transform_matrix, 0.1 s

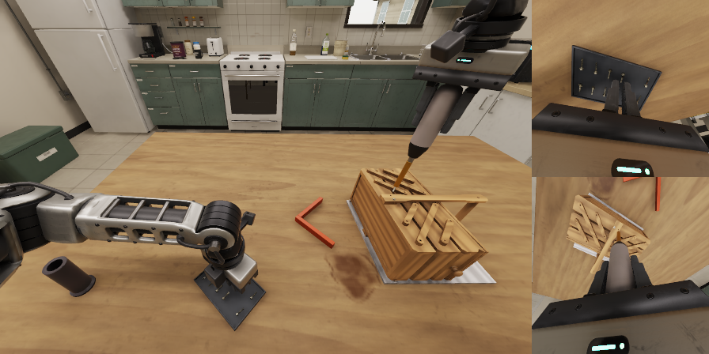R 479 -303 343, 9 -9 -99, 71 70 0, 36. L 315 79 28, 0 0 -100, -60 -80 0, 7. Base. Camera 126 2 486, 78 2 -62, 2 -100 0
right matrix: -0.699 0.709 0.090 0.479 0.704 0.705 -0.090 -0.303 -0.127 0.000 -0.992 0.343; gripper: 0.036
left matrix: 0.798 -0.602 -0.001 0.315 -0.602 -0.798 0.002 0.079 -0.002 -0.001 -1.000 0.028; gripper: 0.007
base: 0.000 0.000 0.000

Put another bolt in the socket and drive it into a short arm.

right matrix: -0.699 0.709 0.091 0.478 0.704 0.705 -0.089 -0.302 -0.127 0.002 -0.992 0.343; gripper: 0.026
left matrix: 0.797 -0.603 -0.001 0.315 -0.603 -0.797 0.000 0.077 -0.001 0.000 -1.000 0.027; gripper: 0.009
